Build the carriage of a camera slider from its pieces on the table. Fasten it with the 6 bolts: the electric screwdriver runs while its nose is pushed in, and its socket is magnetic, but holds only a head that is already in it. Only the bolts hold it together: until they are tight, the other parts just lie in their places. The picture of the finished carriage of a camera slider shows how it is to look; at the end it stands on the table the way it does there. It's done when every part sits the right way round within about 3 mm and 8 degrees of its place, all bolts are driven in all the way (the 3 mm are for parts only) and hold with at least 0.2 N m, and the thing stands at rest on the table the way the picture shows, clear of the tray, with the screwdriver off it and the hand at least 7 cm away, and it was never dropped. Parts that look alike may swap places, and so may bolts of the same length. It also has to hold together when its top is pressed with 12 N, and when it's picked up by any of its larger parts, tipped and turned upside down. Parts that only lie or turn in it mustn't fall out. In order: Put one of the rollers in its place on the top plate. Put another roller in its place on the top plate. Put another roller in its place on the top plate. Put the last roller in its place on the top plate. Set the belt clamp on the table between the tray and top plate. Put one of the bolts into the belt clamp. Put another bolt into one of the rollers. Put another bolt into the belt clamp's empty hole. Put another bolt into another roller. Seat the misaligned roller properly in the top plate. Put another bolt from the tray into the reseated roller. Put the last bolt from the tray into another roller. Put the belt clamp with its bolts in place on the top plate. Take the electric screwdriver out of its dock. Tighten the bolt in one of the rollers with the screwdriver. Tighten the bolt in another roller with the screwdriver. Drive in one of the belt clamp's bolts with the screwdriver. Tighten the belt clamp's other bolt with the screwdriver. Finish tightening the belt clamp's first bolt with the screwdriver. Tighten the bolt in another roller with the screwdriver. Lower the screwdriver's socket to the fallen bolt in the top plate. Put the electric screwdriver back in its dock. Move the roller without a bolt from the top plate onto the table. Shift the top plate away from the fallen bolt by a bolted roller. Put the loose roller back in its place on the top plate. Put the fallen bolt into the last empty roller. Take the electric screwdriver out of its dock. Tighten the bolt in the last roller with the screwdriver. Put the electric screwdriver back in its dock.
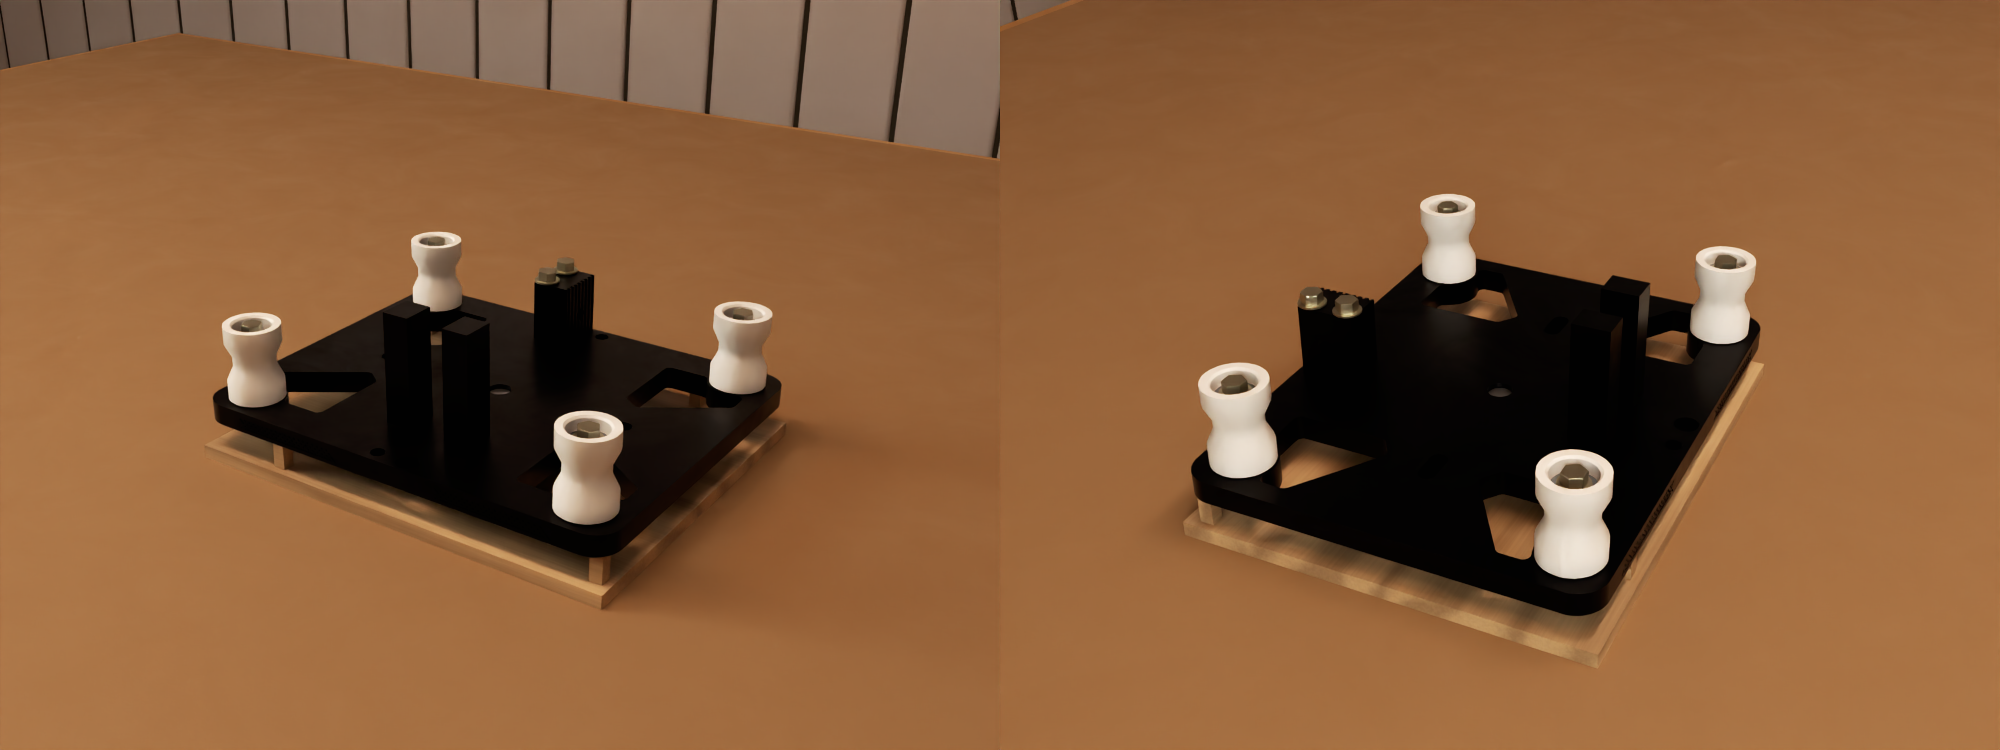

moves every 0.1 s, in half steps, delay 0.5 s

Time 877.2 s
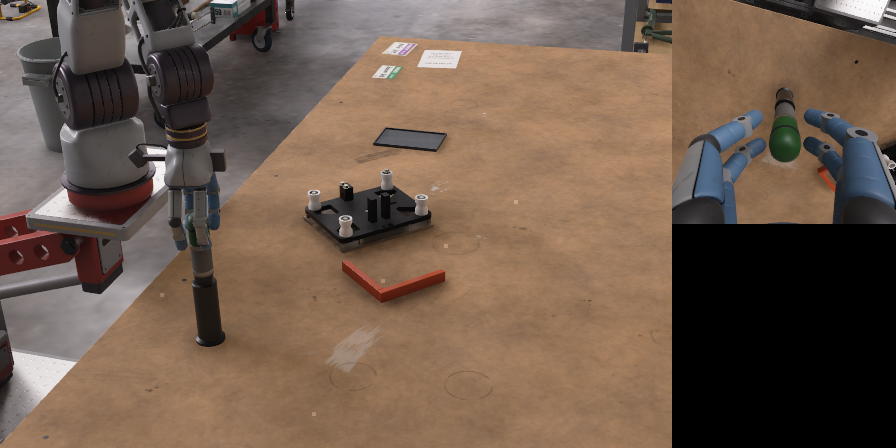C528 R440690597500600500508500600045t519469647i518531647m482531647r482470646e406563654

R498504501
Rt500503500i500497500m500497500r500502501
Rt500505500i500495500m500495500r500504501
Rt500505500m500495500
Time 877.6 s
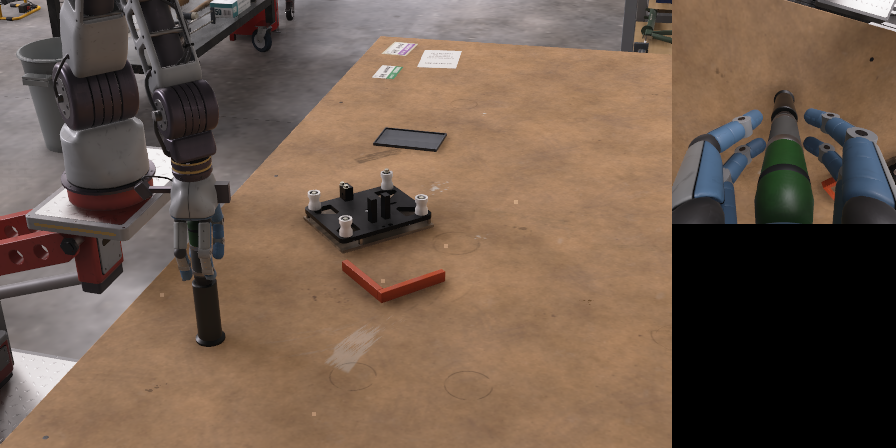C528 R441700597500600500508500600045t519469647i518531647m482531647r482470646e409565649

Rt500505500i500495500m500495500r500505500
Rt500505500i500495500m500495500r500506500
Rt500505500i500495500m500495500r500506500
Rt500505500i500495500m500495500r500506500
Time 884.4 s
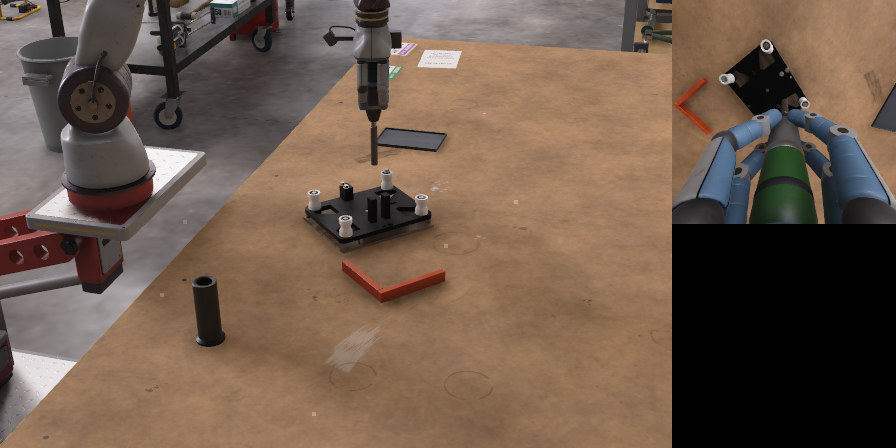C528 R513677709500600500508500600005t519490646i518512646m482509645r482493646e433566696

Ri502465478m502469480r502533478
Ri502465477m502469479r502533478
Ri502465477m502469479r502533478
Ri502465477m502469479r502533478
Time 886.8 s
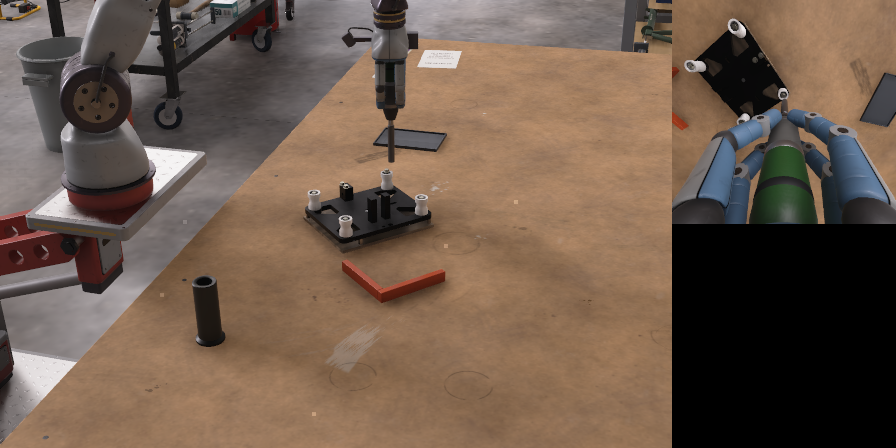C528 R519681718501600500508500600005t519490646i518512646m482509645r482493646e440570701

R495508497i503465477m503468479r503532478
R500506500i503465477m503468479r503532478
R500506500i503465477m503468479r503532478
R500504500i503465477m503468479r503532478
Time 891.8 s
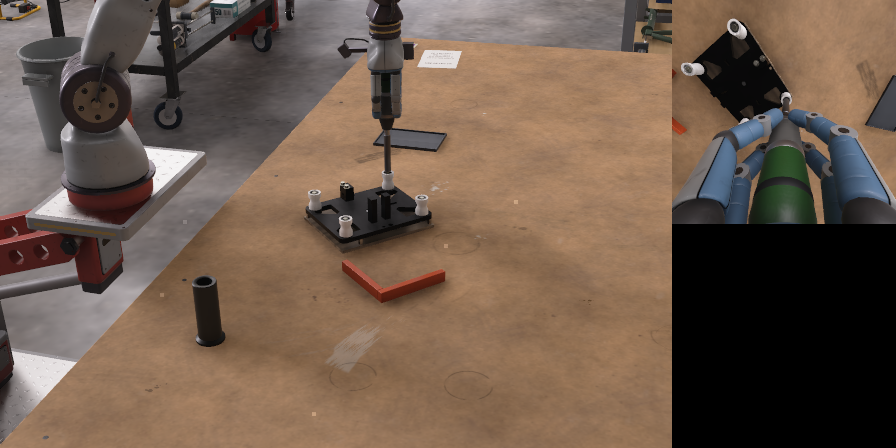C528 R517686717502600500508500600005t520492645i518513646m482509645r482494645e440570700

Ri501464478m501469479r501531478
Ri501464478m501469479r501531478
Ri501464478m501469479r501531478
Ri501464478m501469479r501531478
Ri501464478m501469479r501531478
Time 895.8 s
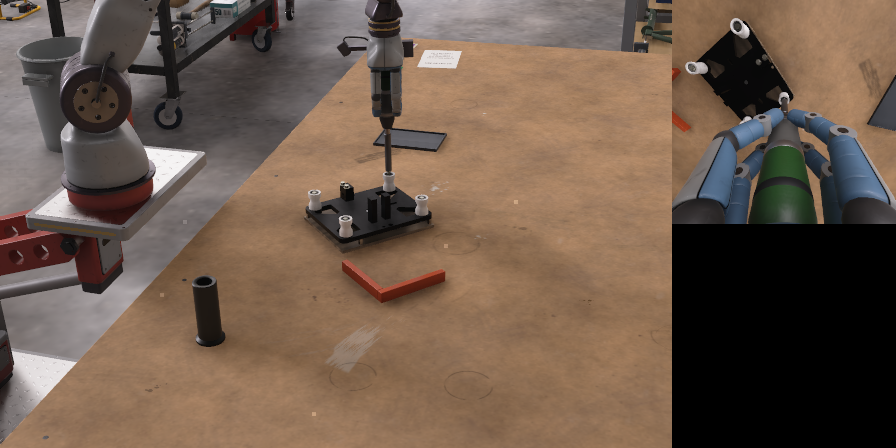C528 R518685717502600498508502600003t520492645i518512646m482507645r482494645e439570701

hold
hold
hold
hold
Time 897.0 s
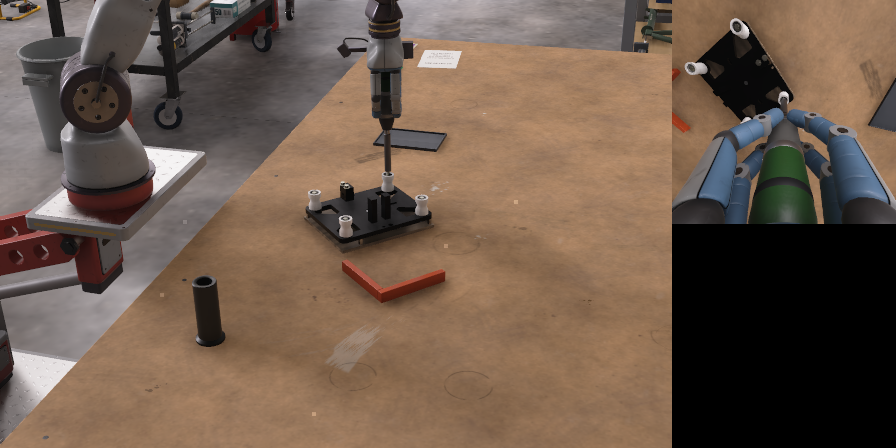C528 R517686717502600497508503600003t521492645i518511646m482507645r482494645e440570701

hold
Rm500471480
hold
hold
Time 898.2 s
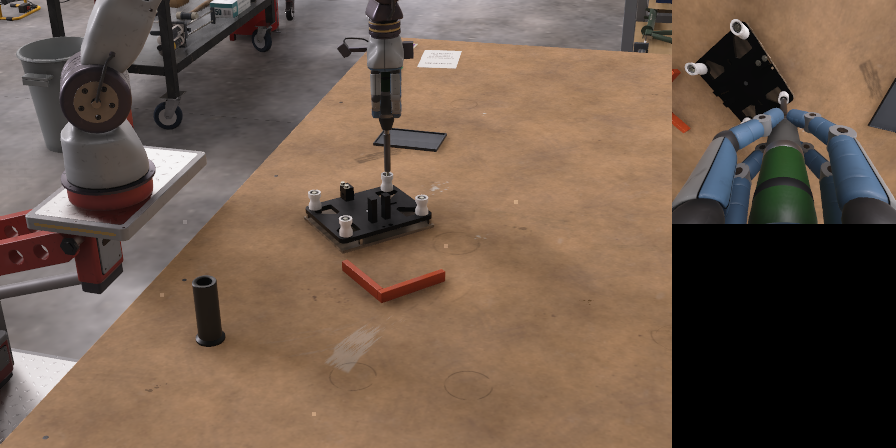C528 R517686717502600497508502600002t521493645i518511645m482506645r482494645e440570701

hold
R500500500
hold
hold
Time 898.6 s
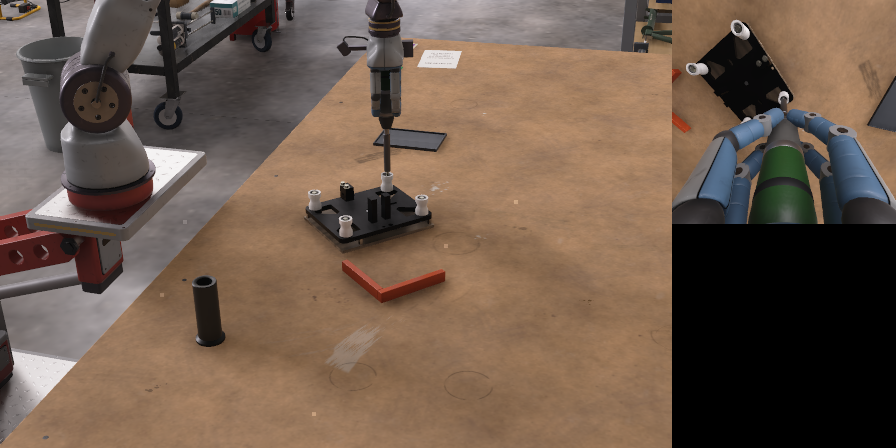C528 R517685717502600498508502600002t521493645i518511646m482506645r482494645e439570701

hold
hold
hold
hold
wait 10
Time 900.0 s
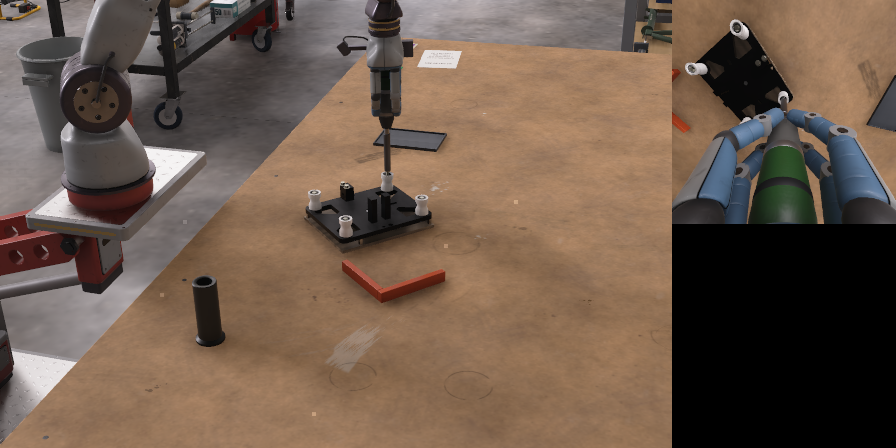C528 R517685717502600498508502600002t521493645i518511646m482506645r482494645e439570701

hold
hold
R503500501
R503502503
R503508503
R500512500
R500512500
R500510500
R501510502
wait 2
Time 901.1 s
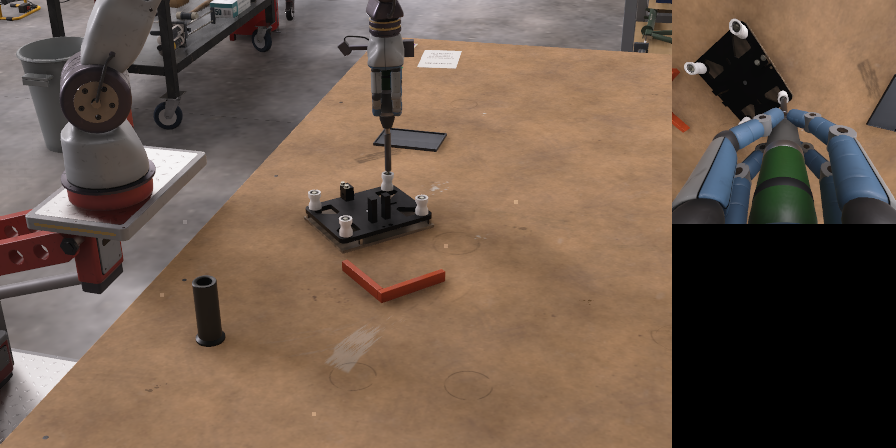C528 R518685718502600498508502600002t521493645i518511645m482506645r482494645e440570701

hold
hold
hold
hold
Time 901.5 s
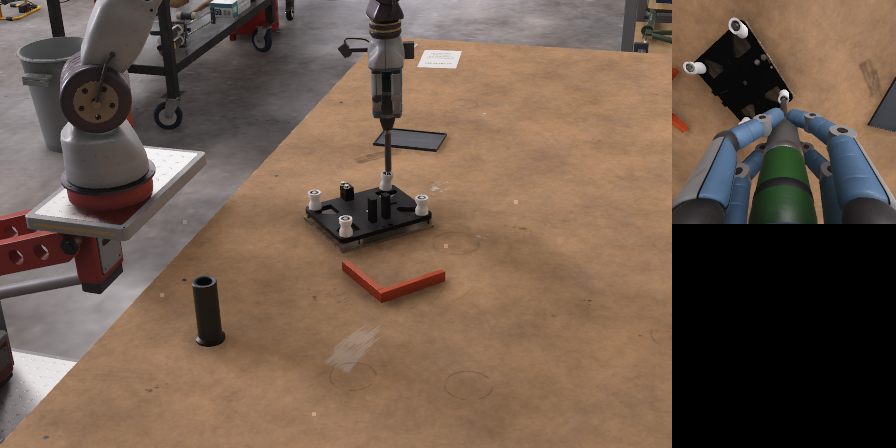C528 R518686717502600497508502600002t521493645i518511645m482506645r482494645e440571701

hold
hold
hold
hold
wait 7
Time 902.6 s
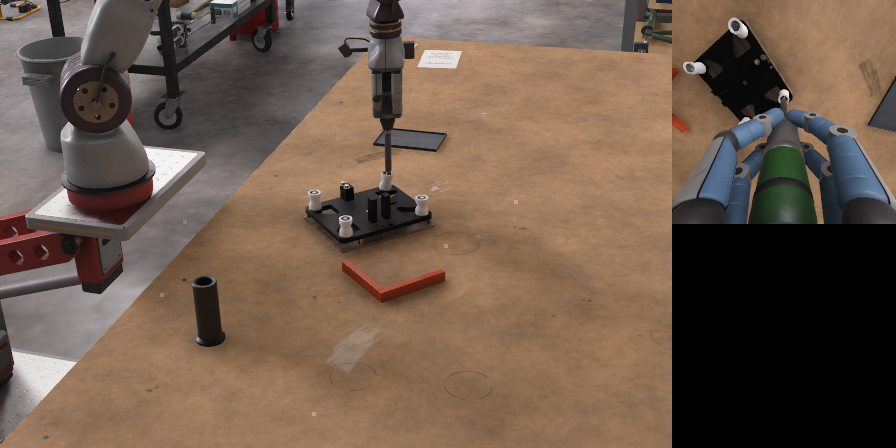C528 R518686718502600497508502600002t521493645i518511645m482506645r482494645e440571701

hold
R500506500
R500500500
R500494500
R500494500
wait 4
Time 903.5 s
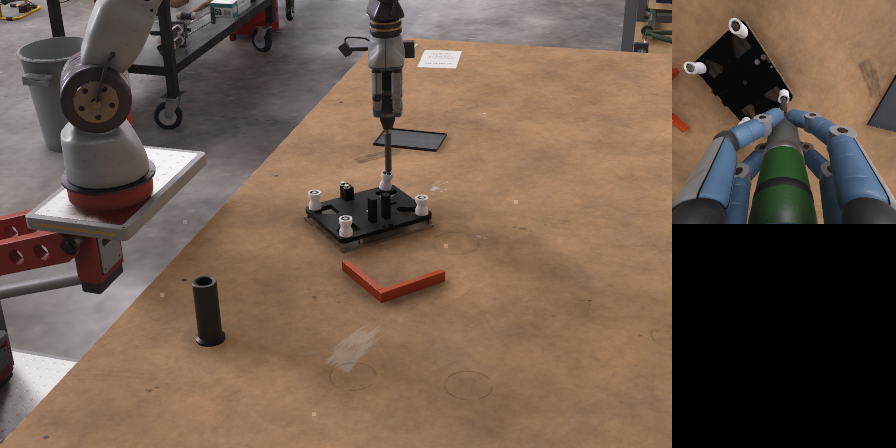C528 R518685718502600498508502600002t521493645i518511645m482506645r482494645e440570701

hold
hold
hold
hold
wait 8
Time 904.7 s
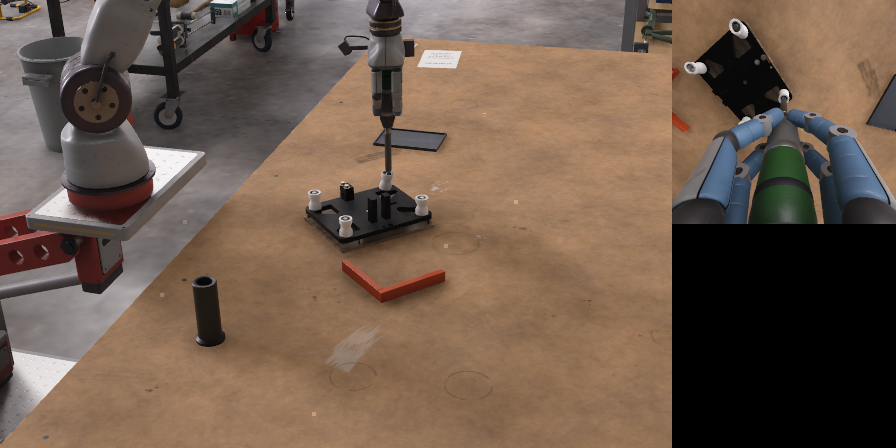C528 R518685718502600498508502600002t521493645i518511646m482506645r482494645e440570701

hold
hold
hold
hold
R500500500
R500502500
R500504500
R500508500
R502512499
R502512499
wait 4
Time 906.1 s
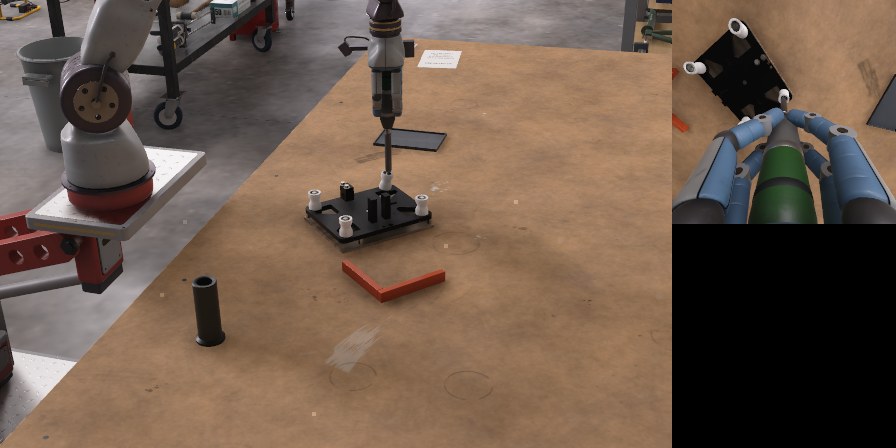C528 R518686717502600498508502600002t521493645i518511645m482506645r482494645e440571701

hold
hold
hold
hold
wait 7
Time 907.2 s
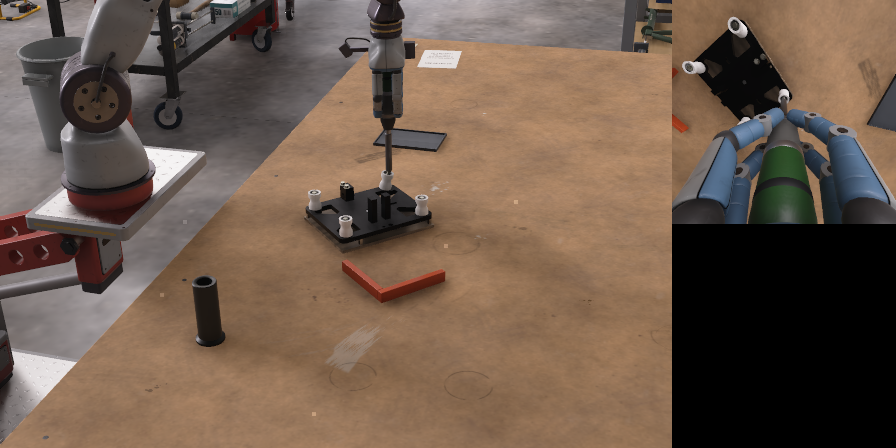C528 R518686717502600498508502600002t521493645i518511645m482506645r482494645e440571701

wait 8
R498502501
R498494501
R498494501
hold
hold
hold
hold
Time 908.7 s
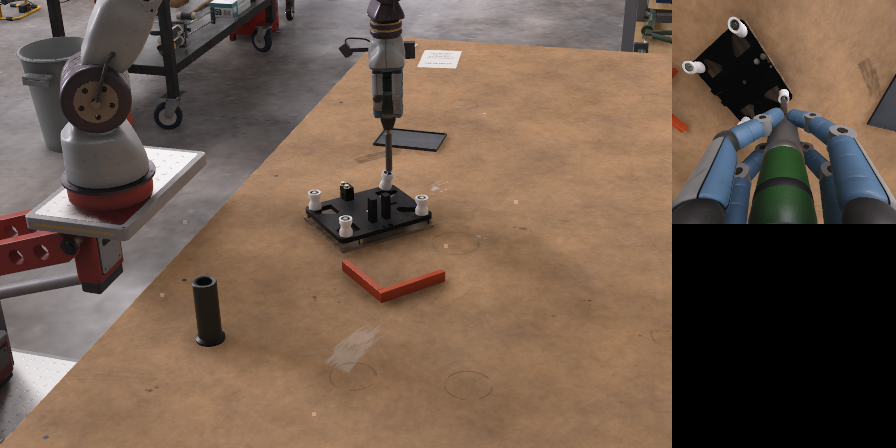C528 R518685717502600498508502600002t521493645i518511645m482506645r482494645e440570701

hold
hold
hold
hold
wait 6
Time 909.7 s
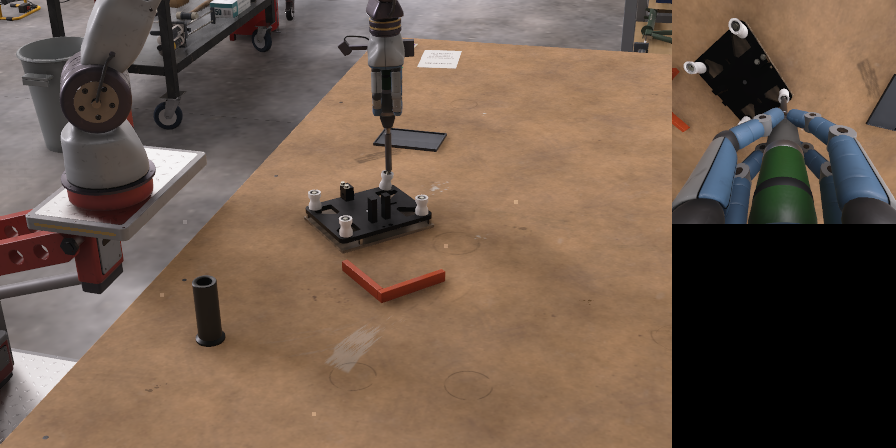C528 R518685718502600498508502600002t521493645i518511646m482506645r482494645e439570701

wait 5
R499500503
R496502506
R496502506
hold
R500504500
R500510500
R501514502
R501514502
hold
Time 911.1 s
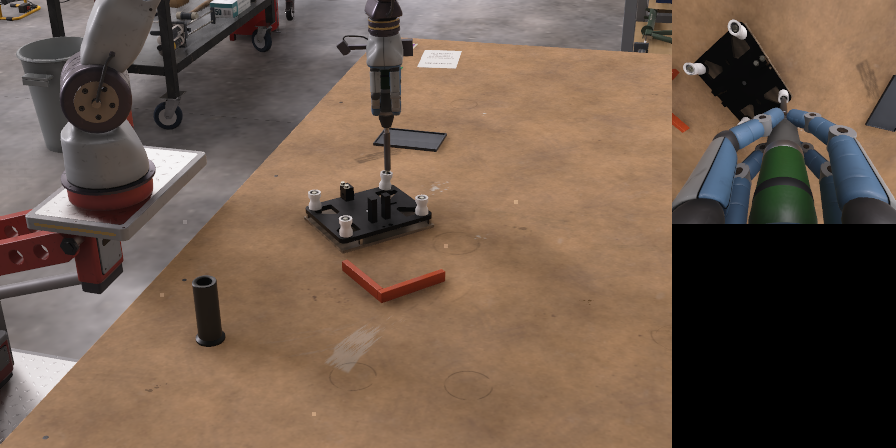C528 R517685718502600498508502600002t521493645i518511645m482506645r482494645e439570701

hold
hold
hold
Rr500532478
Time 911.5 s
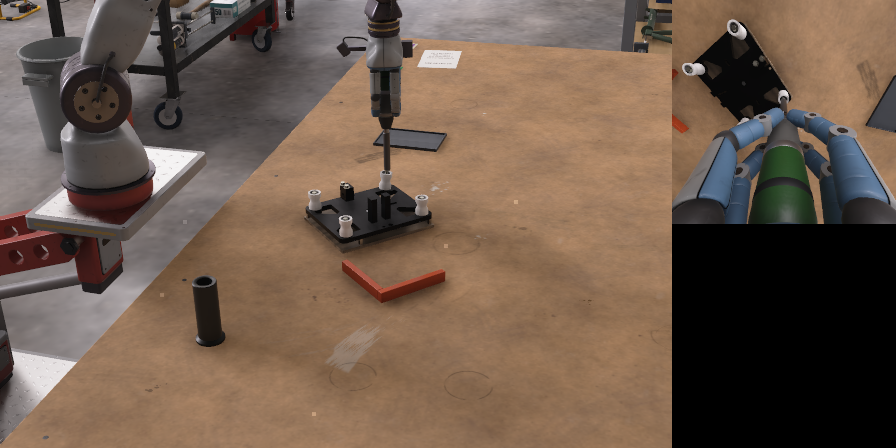C528 R517686719502600498508502600002t521493645i518511645m482506645r482494645e440570702

hold
hold
hold
hold
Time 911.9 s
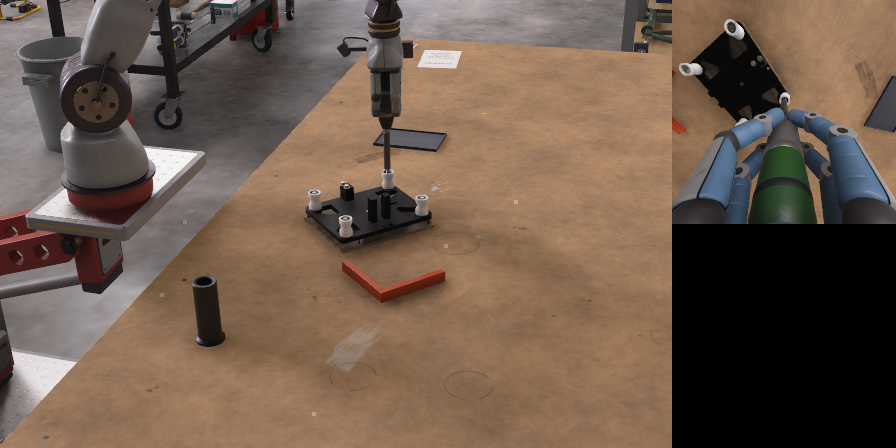C528 R517686719502600499508501600002t521493644i518511646m482506645r482494645e440570701

hold
hold
hold
hold
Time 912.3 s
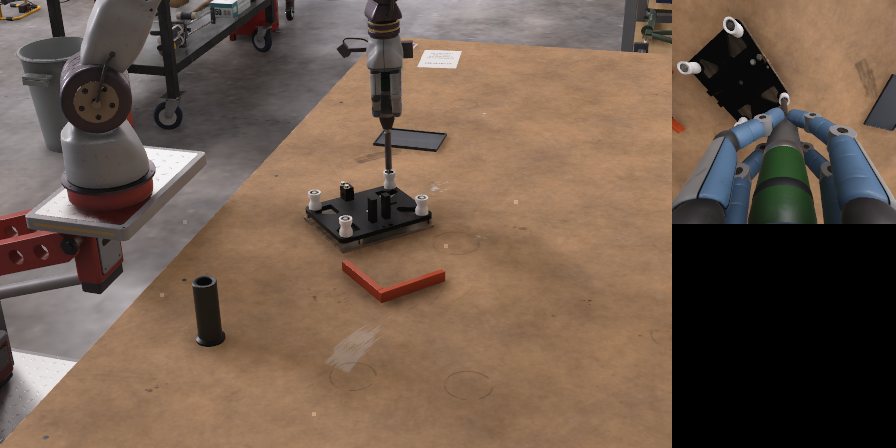C528 R518686719503600499508501600002t521493644i518511646m482506645r482494645e439570701

hold
hold
hold
hold
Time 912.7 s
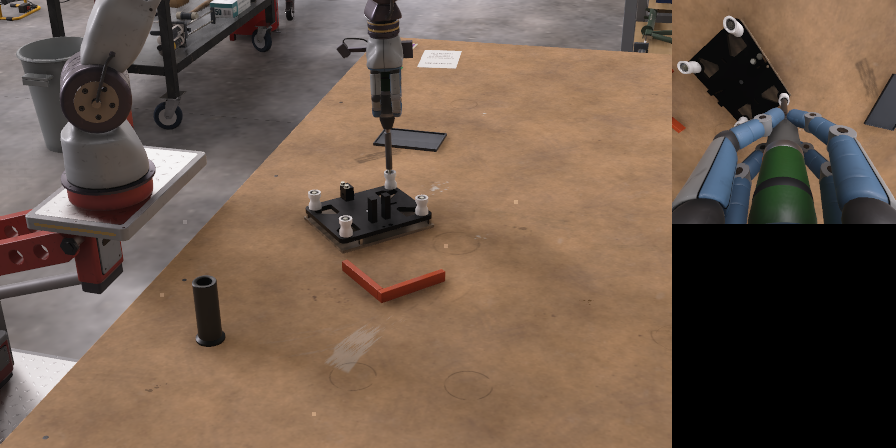C528 R518686719504600499508501600002t521493644i518511646m482506645r482494645e439570701

hold
hold
hold
hold
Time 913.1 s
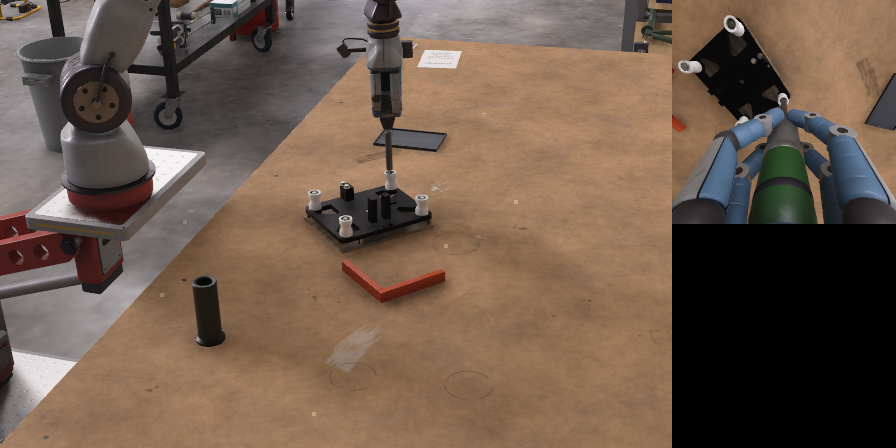C528 R518686719504600498508502600002t521493644i518511645m482506645r482494645e439570701

R499502498
R499494498
R499494498
hold
R500500500
hold
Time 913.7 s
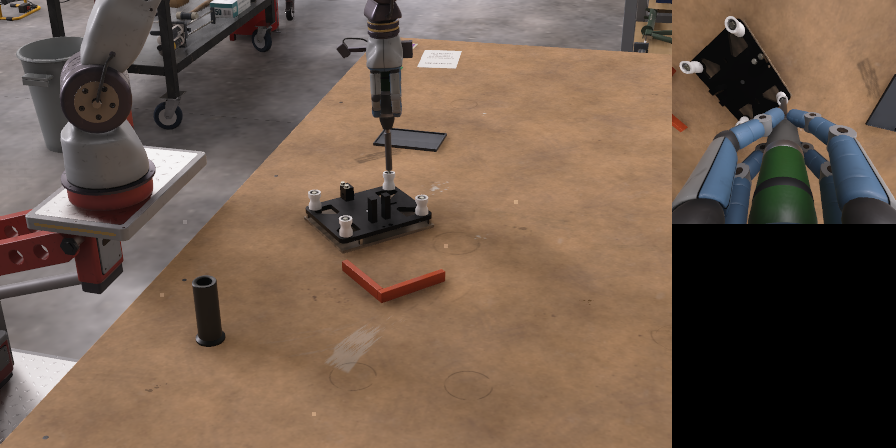C528 R518686719503600498508502600002t521493644i518511645m482506645r482494645e439570702

hold
hold
hold
hold
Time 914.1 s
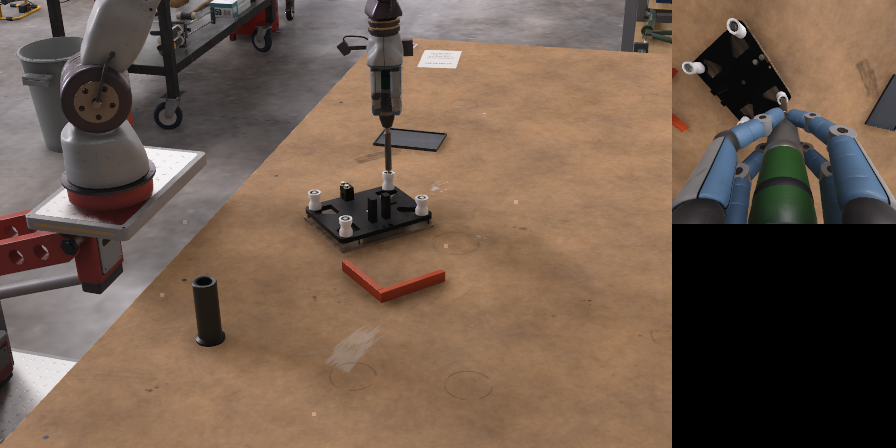C528 R518685718503600498508502600002t521493644i518511646m482506645r482494645e439570701

hold
hold
hold
hold
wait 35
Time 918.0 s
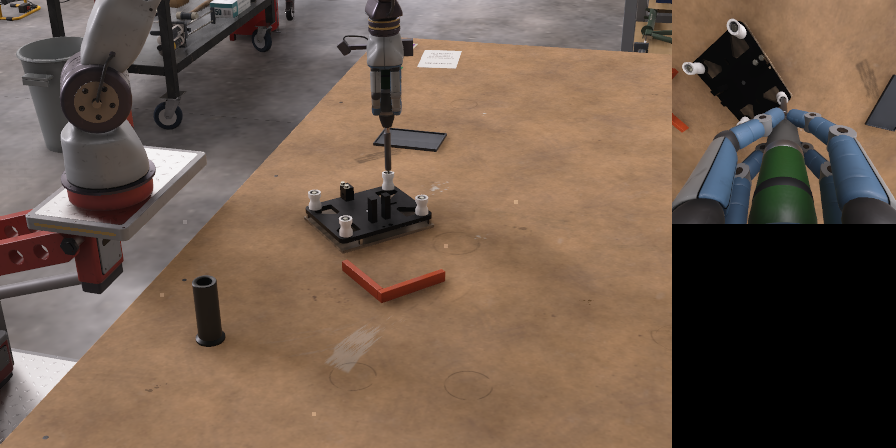C528 R518685718502600498508502600002t521493644i518511645m482506645r482494645e439570701

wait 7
R500496500
R497490499
R497486499
R499490498
hold
hold
hold
hold
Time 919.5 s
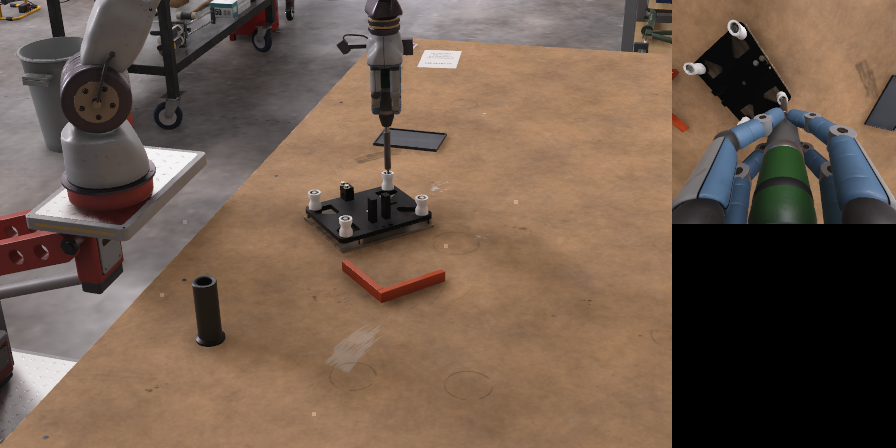C528 R517684718502600498508502600002t521493644i518511646m482506645r482494645e438570701

hold
hold
hold
hold
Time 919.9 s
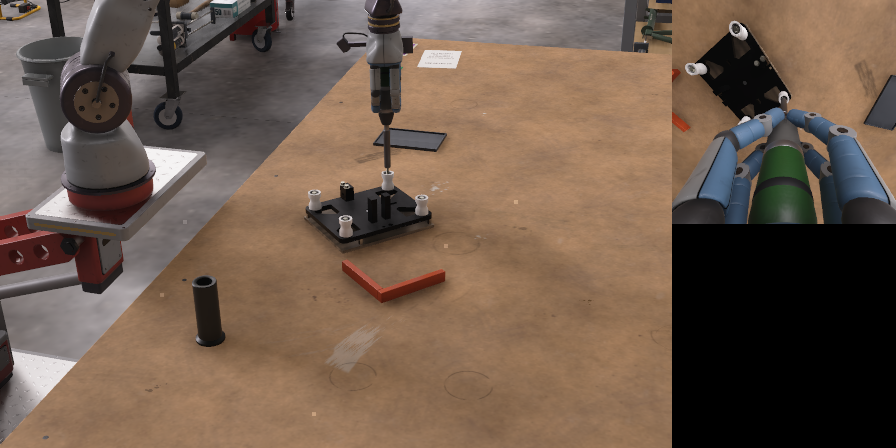C528 R517683718502600498508502600002t521493644i518511646m482506645r482494645e438570701

hold
hold
hold
hold
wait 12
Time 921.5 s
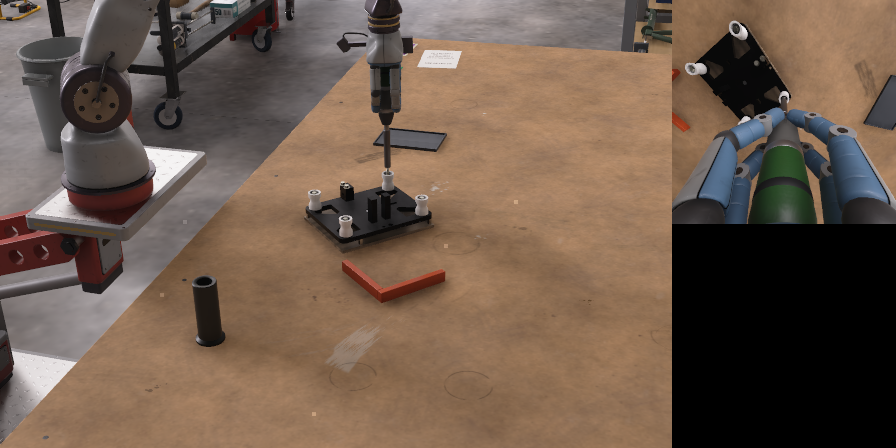C528 R517683718502600498508502600002t521493644i518511646m482506645r482494645e438570701

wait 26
R500492500
R500486500
R502482499
R502484499
R500490500
hold
hold
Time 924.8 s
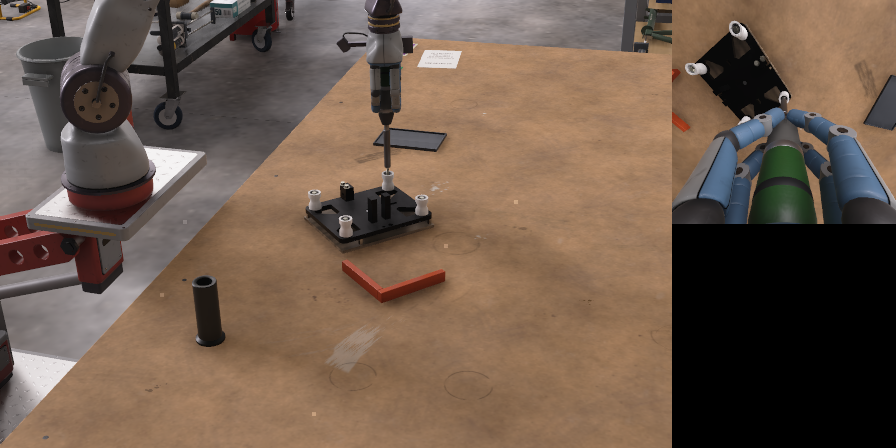C528 R517683718502600498508502600002t521493644i518511646m482506645r482494645e438569701

R500498500
hold
hold
hold
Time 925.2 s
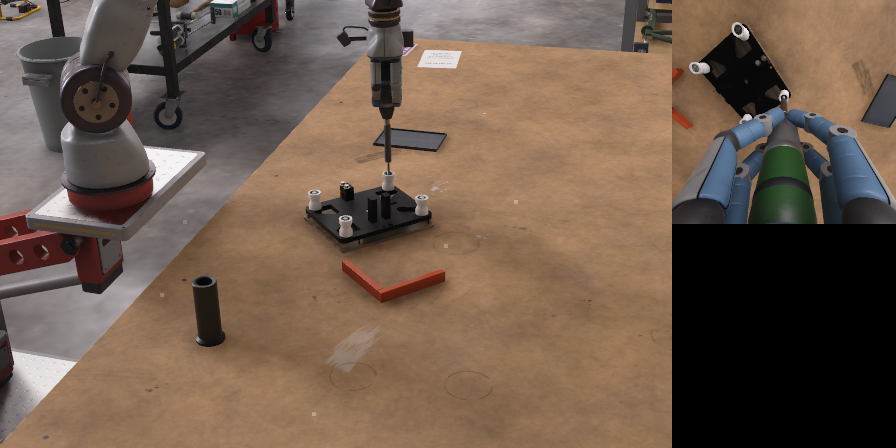C528 R518680718502600498508502600002t521493644i518511646m482506645r482494645e437569701

hold
hold
hold
hold
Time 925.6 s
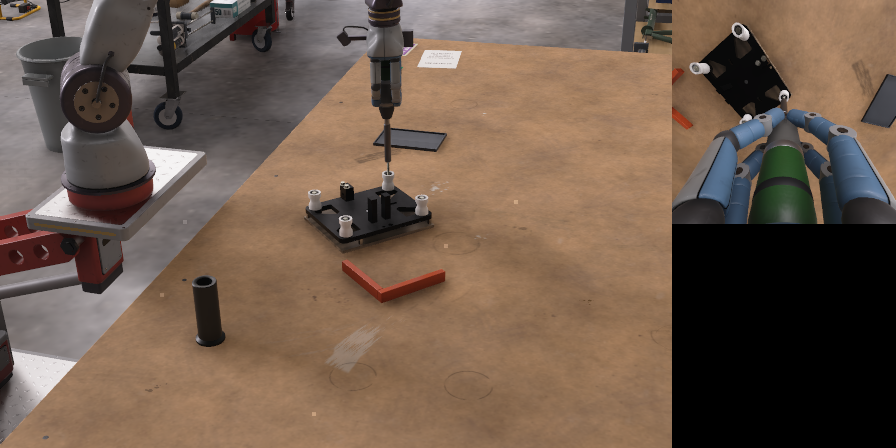C528 R518680718502600498508502600002t521493644i518511646m482506645r482494645e437569701

hold
hold
hold
hold
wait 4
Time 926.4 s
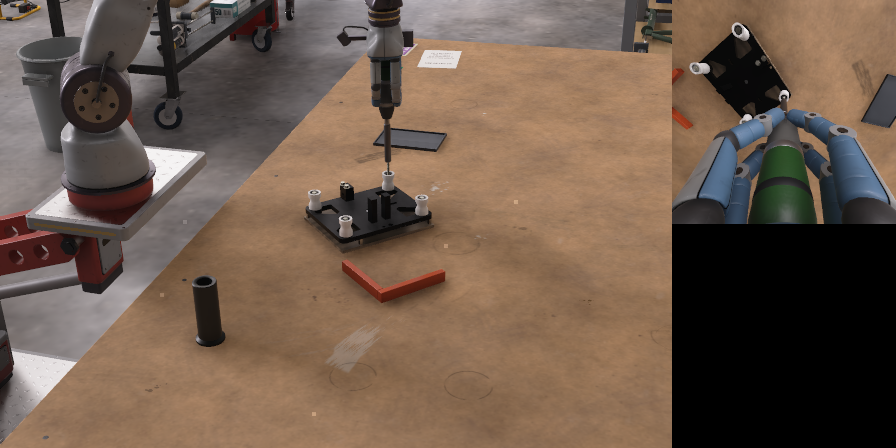C528 R518680718502600498508502600001t521493644i518511646m482506645r482494645e437569701

hold
hold
hold
hold
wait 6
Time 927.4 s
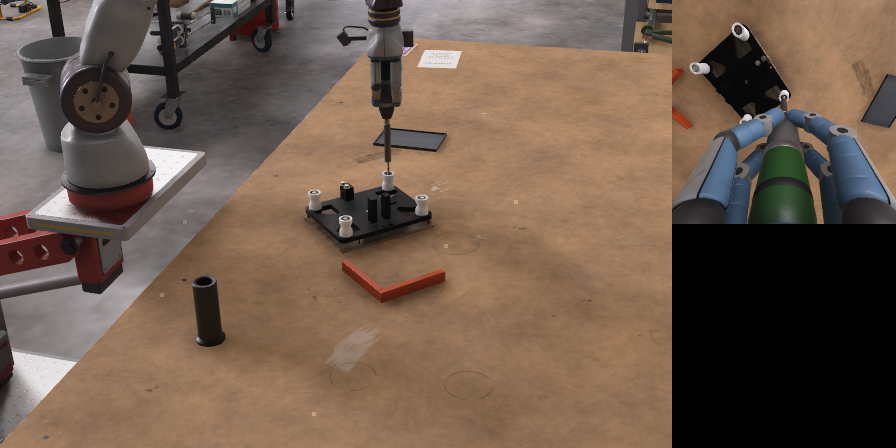C528 R518680718502600498508502600001t521493644i518511646m482506645r482494645e437569701

hold
hold
hold
hold
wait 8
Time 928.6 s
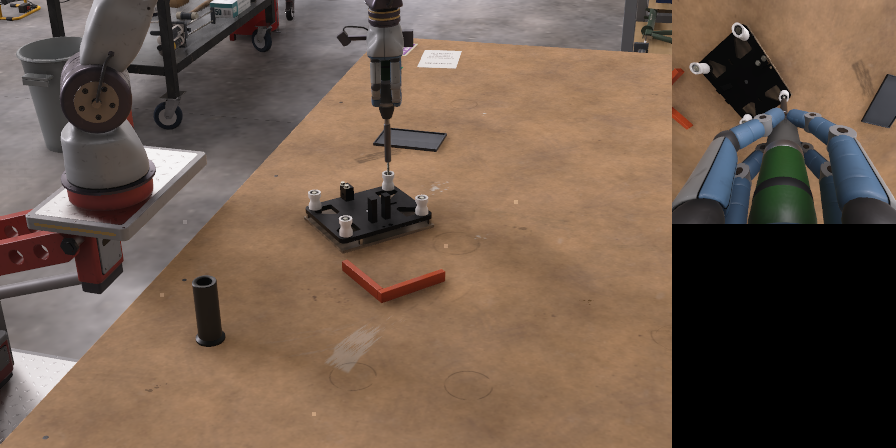C528 R518680718502600498508502600001t521493644i518511646m482506645r482494645e437569701

hold
hold
hold
hold
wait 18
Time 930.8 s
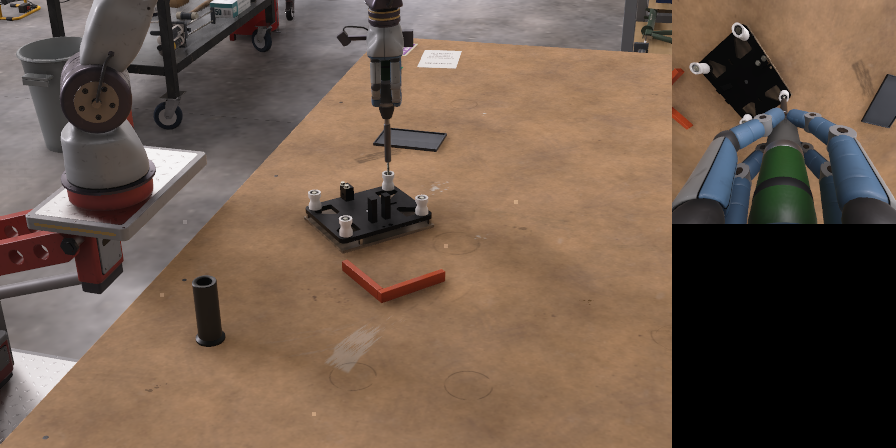C528 R518680718502600498508502600001t521493644i518511646m482506645r482494645e437569701

hold
hold
hold
hold
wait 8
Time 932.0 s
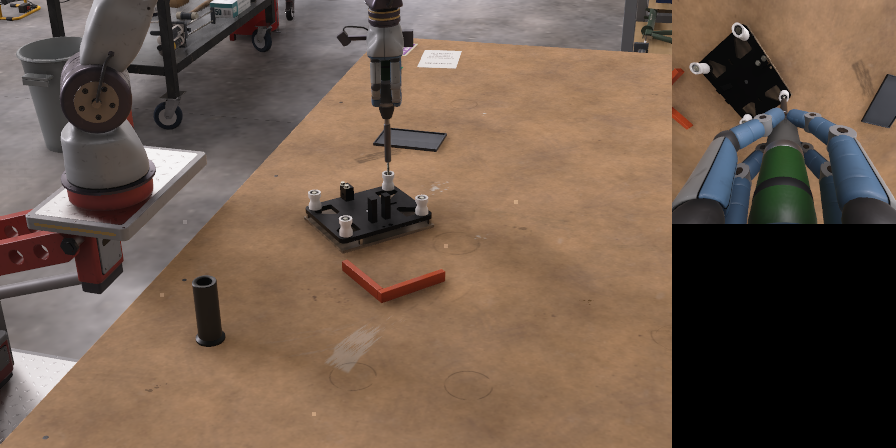C528 R518680718502600498508502600001t521493644i518511646m482506645r482494645e437569701

hold
hold
hold
hold
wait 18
